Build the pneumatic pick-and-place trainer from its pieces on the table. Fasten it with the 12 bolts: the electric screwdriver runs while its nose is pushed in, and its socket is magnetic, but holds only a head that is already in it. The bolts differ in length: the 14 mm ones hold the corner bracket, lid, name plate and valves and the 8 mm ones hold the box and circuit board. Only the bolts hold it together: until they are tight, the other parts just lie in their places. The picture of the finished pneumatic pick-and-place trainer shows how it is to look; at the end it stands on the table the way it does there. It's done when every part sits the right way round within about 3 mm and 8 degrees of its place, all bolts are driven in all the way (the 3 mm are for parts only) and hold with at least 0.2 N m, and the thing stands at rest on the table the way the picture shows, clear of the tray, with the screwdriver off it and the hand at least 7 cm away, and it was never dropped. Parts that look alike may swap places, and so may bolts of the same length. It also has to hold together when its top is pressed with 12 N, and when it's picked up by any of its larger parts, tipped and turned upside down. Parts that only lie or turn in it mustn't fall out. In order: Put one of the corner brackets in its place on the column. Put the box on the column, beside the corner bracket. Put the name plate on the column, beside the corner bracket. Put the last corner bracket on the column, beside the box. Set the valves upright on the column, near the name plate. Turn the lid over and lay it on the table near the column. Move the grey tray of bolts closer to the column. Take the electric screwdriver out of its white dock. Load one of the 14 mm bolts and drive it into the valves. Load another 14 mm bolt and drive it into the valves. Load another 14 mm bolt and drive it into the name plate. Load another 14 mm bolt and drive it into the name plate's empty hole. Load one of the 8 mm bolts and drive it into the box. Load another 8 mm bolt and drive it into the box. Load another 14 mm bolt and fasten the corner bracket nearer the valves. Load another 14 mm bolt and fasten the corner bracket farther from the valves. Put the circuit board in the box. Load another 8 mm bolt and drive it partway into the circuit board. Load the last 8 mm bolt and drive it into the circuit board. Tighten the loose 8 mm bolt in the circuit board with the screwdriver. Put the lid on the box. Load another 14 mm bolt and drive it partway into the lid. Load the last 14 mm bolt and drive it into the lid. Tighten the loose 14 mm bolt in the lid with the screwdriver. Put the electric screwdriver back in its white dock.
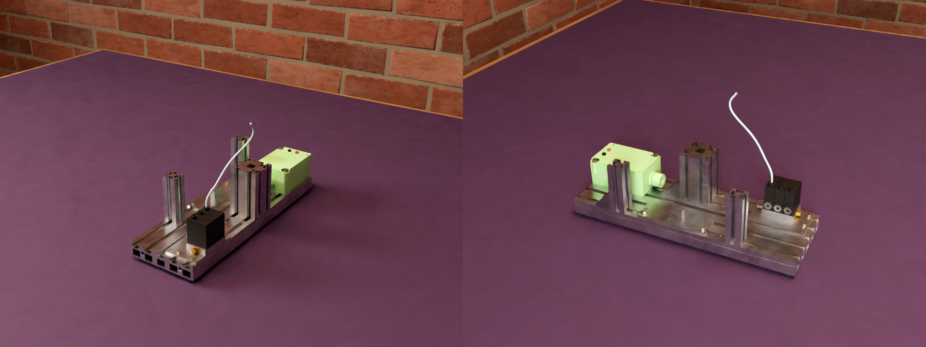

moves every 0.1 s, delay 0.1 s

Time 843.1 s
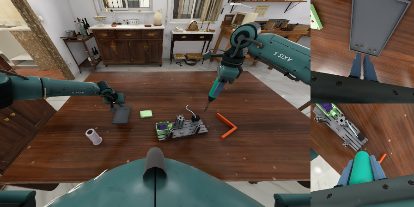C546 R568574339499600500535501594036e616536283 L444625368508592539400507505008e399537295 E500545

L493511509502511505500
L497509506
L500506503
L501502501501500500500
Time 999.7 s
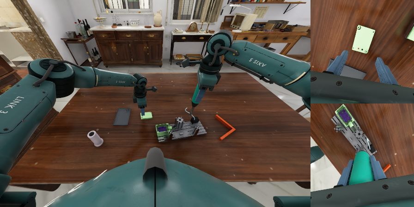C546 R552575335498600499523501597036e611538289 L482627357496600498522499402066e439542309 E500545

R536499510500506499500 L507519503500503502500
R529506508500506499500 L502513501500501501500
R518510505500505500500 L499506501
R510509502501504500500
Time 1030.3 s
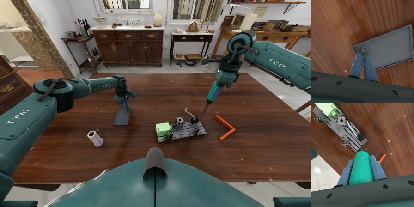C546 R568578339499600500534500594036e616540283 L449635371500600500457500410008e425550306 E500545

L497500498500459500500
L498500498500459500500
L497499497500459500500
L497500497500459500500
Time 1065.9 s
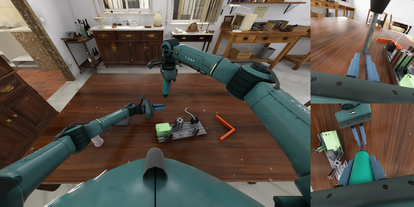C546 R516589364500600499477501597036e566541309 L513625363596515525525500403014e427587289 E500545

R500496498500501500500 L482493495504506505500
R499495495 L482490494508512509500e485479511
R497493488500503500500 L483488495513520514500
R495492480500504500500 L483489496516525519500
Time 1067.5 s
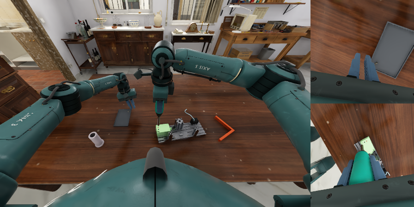C546 R505584321498600499509501600036e579540307 L458631367513599489401513496012e426554306 E500545

R499519498 L476512506511516512500
R500514500 L486512503507510508500
R500508500 L494511501
R500504501 L498508501501501501500
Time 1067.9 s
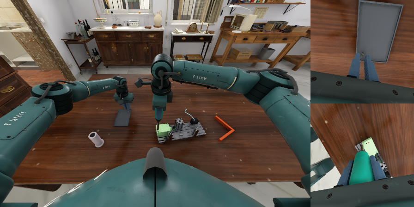C546 R505590321498600499509501600036e579543306 L451635369500600499401500513012e423553305 E500545

L500504500
R500500500 L500501500
L500500500
hold
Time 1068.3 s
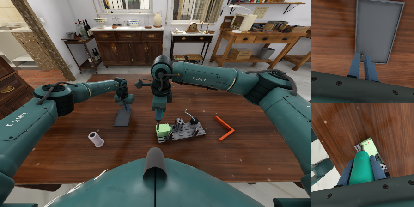C546 R505591321498600499509501600036e579544306 L451637369499600499401499513012e424554305 E500545

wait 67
R500500500
R501501500
R502503500
R502504500
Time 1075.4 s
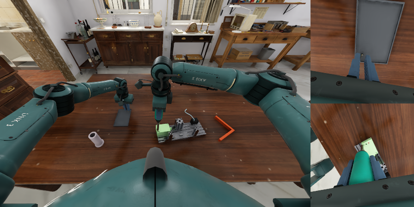C546 R505592321498600499509501600036e579544306 L451637369499600499401499513012e424554305 E500545

R501503500
R501502500
hold
R500501500
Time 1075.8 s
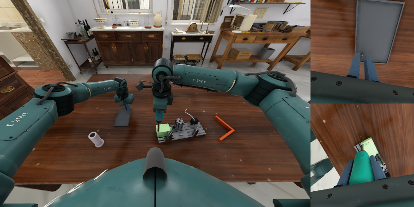C546 R505594321498600499509501600036e580545306 L451637369499600499401499513012e424554305 E500545

hold
R500500500
R500500500
hold
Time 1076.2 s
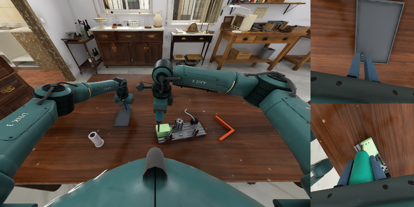C546 R505594321498600499509501600036e580545306 L451637369499600499401499513012e424554305 E500545

R500500500
hold
R500500500
R500500500
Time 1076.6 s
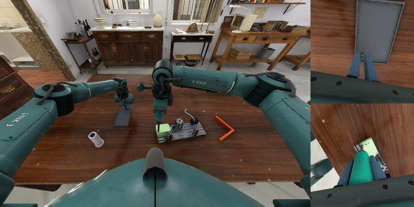C546 R505595321498600499509501600036e580546306 L451637369499600499401499513012e424554305 E500545

R500501500
R500501499
R500502499
R500502500
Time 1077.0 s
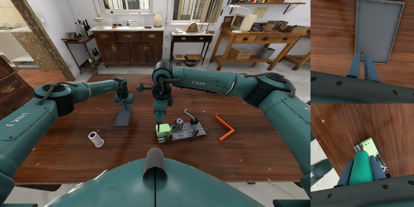C546 R505596321498600499509501600036e580546306 L451637369499600499401499513012e424554305 E500545

R500502500
R499501500
hold
R500499500
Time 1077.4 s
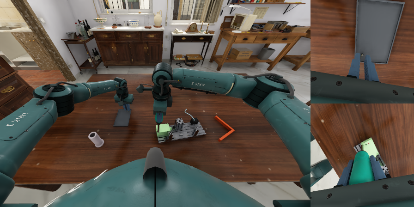C546 R505597321498600499509501600036e580547306 L451637369499600499401499513012e424554305 E500545

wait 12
R500500500
R500503499
R500505499
R500507500
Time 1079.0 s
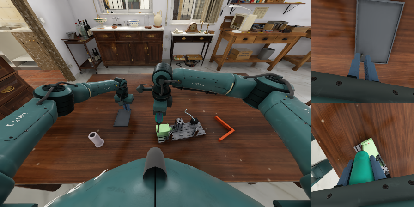C546 R505597321498600499509501600036e580547306 L451637369499600499401499513012e424554305 E500545

R500506500
hold
R500505499
R500505500
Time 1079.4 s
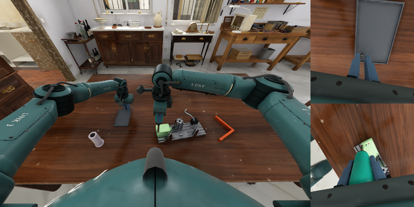C546 R505598321498600499509501600036e580547306 L451637369499600499401499513012e424554305 E500545

R500506500
hold
R500506500
hold
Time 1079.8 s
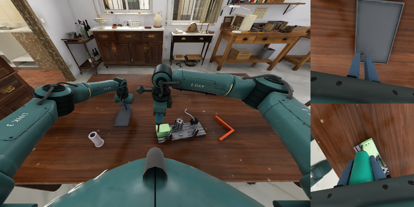C546 R505598321498600499509501600036e579547306 L451637369499600499401499513012e424554305 E500545

R499506500
R500506500
hold
R500506500500500500500
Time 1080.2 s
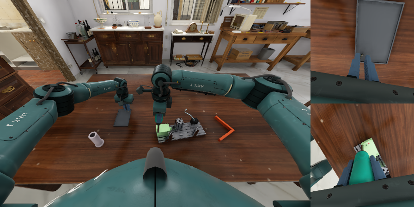C546 R505598321499600499509501600036e579547306 L451637369499600499401499513012e424554305 E500545

hold
R500506500
hold
hold
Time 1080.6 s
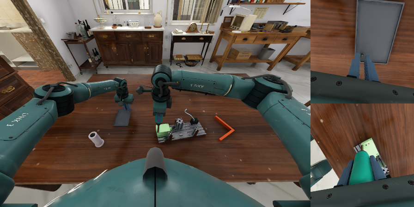C546 R505598321499600499509501600036e579547306 L451637369499600499401499513012e424554305 E500545

R500507500
hold
hold
hold
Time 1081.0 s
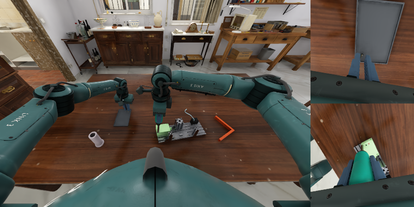C546 R505598321499600499509501600036e579547306 L451637369499600499401499513012e424554305 E500545

hold
hold
hold
R500505500
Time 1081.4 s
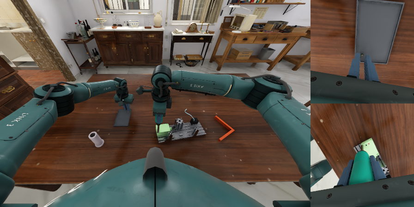C546 R505598321499600499509501600036e579548306 L451637369499600499401499513012e424554305 E500545

R500501500
R501496500
R501493500
R500491500
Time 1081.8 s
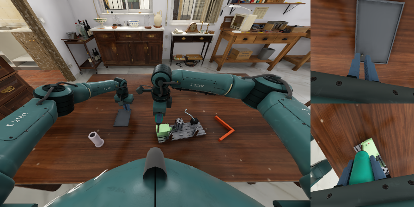C546 R505597321498600499509501600036e580547306 L451637369499600499401499513012e424554305 E500545

R500485500
R500483499
R500484500
R500485500
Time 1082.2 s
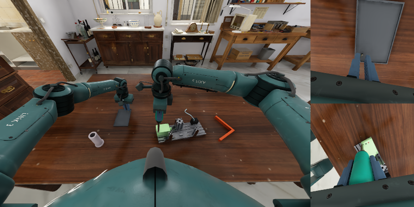C546 R505592321498600499509501600036e579544306 L451637369499600499401499513012e424554305 E500545

R499488500
R499490500
hold
hold
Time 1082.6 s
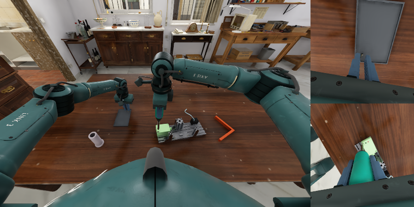C546 R505588321499600499509501600036e579542306 L451637369499600499401499513012e424554305 E500545

hold
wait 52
L500501500
L500503500
L500506499
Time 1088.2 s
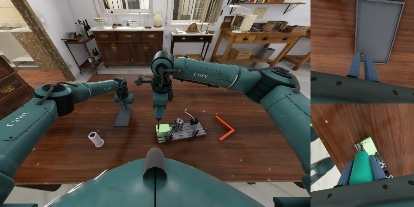C546 R505588321499600499509501600036e579542306 L451637369499600499401499513012e424554305 E500545

L500510499
L499512500
L499511500
L500508500
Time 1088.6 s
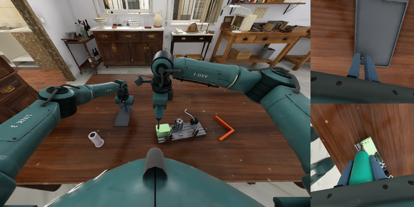C546 R505588321499600499509501600036e579542306 L451642369499600499401499513012e426557305 E500545

L501506500
L501505500
L500503500
hold
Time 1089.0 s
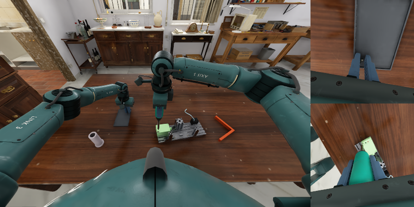C546 R505588321499600499509501600036e579542306 L451644369499600499401499513012e427559305 E500545

L499500500500500500496
hold
hold
L500501500500500500497
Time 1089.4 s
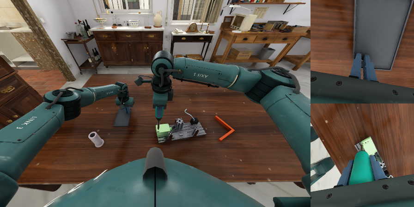C546 R505588321499600499509501600036e579542306 L451644369499600499401499513007e427559305 E500545

hold
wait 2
L500499500
L500497499
L500494499500498500500
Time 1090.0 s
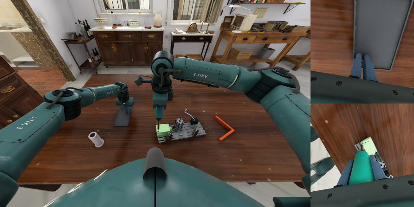C546 R505588321499600499509501600036e579542306 L451644369499600499401499513006e427558304 E500545

L499493499500495500500
L499494499500491500500
L499497498500486500500
L499499497500484500500
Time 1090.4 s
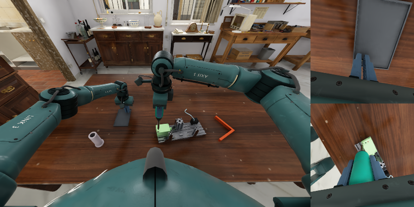C546 R505588321499600499509501600036e579542306 L450642369499600499400499506006e425557305 E500545

L498500497500483500500
L498501498500485500500
L499503499500489500500
L500505499500494500500
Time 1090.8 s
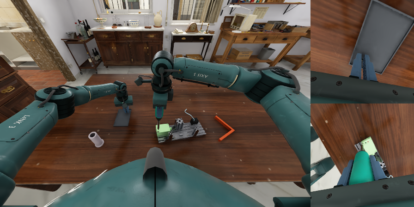C546 R505588321499600499509501600036e579542306 L450642368499600499402499481006e423557304 E500545

L501506499
L501505499500499500500
L500503500500500500505
L500501500
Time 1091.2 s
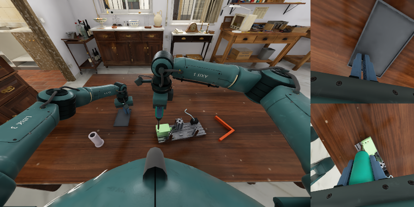C546 R505588321499600499509501600036e579542306 L450644367500600499403499477006e424558304 E500545

hold
L500499500
L499497500
L499493501
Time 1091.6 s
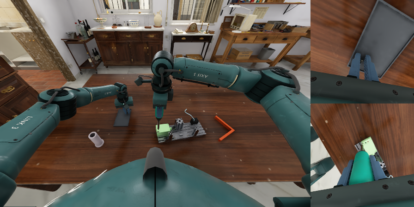C546 R505588321499600499509501600036e579542306 L450644367500600499403499478011e424558304 E500545

L500491501500502500500
L501490503500506500503
L500490506500510500500
L500491508500512500496
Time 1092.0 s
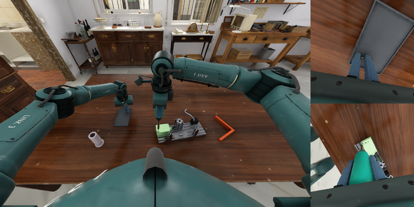C546 R505588321499600499509501600036e579542306 L450640368499600499401499483014e424556305 E500545

L500493508500513500500
L500494507501511500500
L499496505501507500500
L500498502500503500500
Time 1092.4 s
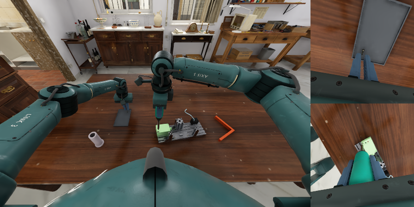C546 R505588321499600499509501600036e579542306 L450638371499600500400499498009e426555305 E500545

hold
hold
hold
hold
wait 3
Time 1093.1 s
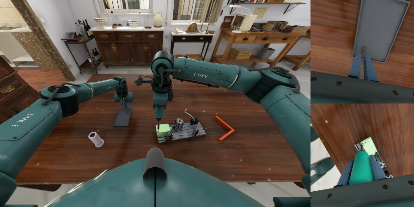C546 R505588321499600499509501600036e579542306 L450637372499600500400499501009e427555305 E500545

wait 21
L500501500
L500503500
L500506499
L500510499
L500512499
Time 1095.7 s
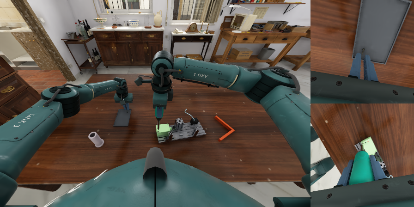C546 R505588321499600499509501600036e579542306 L450640372499600499400499501009e428557305 E500545

L500512500
L500509500
L500506500
L500504500
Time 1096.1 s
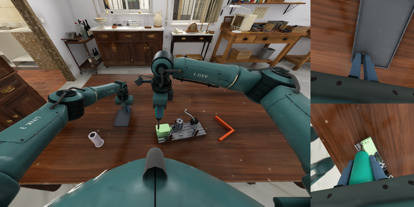C546 R505588321499600499509501600036e579542306 L450644372499600500400499501009e430560305 E500545

L500503500
L500501500500501500491
L500501500
L500501500500500500500
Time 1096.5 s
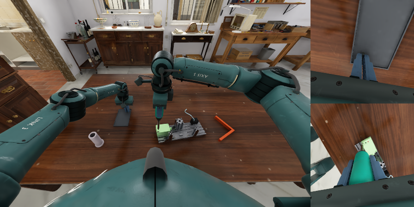C546 R505588321499600499509501600036e579542306 L450644372499600500400499502002e431560305 E500545

hold
L501500500
L501498500
L500493500
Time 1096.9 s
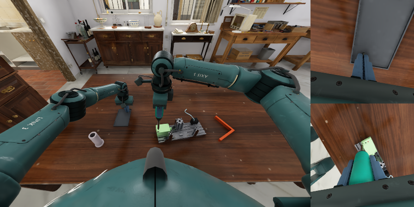C546 R505588321499600499509501600036e579542306 L450644372499600500400499501002e431560305 E500545

L499485500
L501478499498497498500
L504471499496493495500
L509465497492489490500
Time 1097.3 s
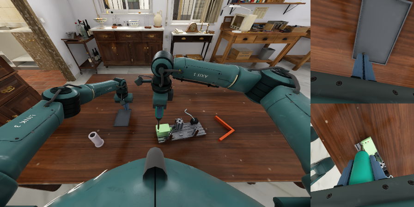C546 R505588321499600499509501600036e579542306 L450636371502600497400502497002e427555305 E500545

L516460495489484485500
L525460493486479482500
L534461493484476480500
L541466493483476479500
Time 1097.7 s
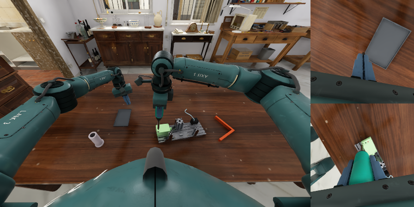C546 R505588321499600499509501600036e579542306 L460619369529594484408523467002e427551306 E500545

L545472492484476479500
R501498502500502500500 L548479492484476480500
R502497507500505500500 L550485492484477480500
R504496516500509500500 L551491493485477480500
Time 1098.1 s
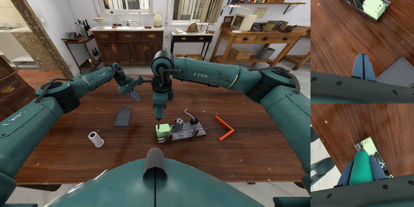C546 R505587322499600499512501599036e579542306 L480610366561576479435534432002e427554306 E500545

R508495527500515500500 L550496494485477480500e490519493
R510494537500521500500 L549502495485476480500
R513492546501527500500 L548510496484475479500
R514491551501529499500 L544517498484475478500
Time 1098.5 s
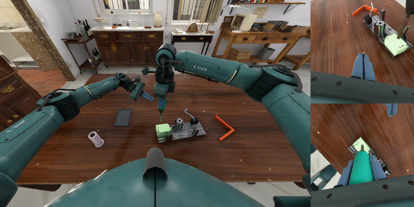C546 R509586334498600499535502594036e579541306 L498609364583555488467531411002e424560303 E500545

R515491553501530499500 L539525499484474478500
R514494549501528500500 L532529500484475479500
R511498541501524500500 L523530501486478481500
R508502532501519500500 L514528501489482485500
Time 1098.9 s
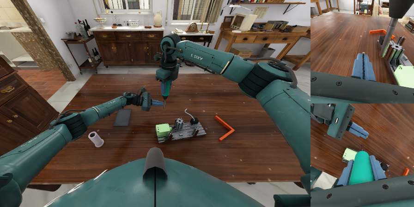C546 R515583357499600500573501569036e572538308 L514621364596523514512509401002e428582294 E500545

R505506520501512500500 L507522501493487490500
R503508510501506500500 L503513501496492495500
R501508504 L502506500
R500505501
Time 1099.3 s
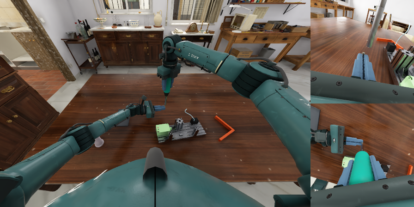C546 R517586363499600501580501560036e570538308 L516627364596515525525500403002e431588289 E500545

hold
hold
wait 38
R500500500
R499501501
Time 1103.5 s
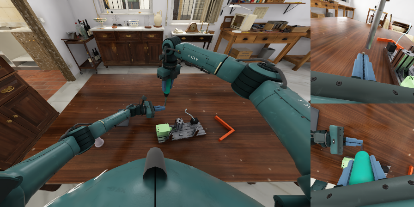C546 R517587363499600501580501560036e570539308 L516627364596515525525500403002e432588289 E500545

R499502502
R499503502
R500504502
R499503502
